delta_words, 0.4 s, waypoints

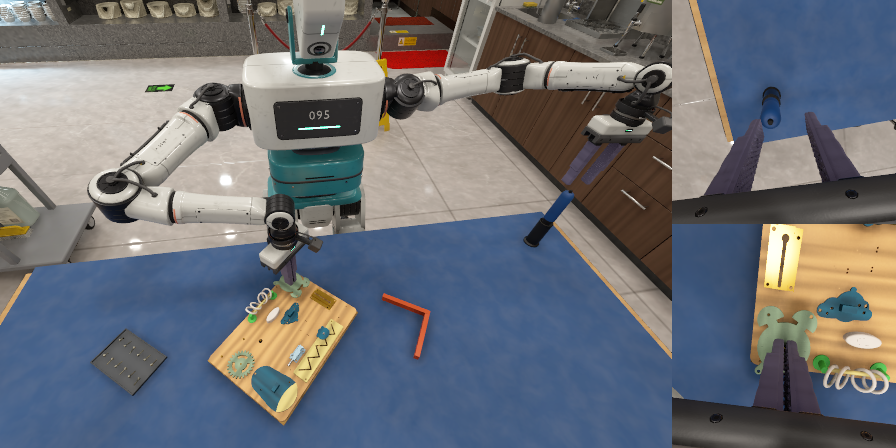R -108 713 451, 0 100 0, -55 0 -83, 3. L 658 492 634, -6 100 -4, -99 -6 -15, 50. Base. Camera 768, 2 73 68, 100 -2 0

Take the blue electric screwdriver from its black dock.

R right 0 close 3 L right 17 down 8 away 6 tipaway 2 ccw 1 tipright 3 B500500500
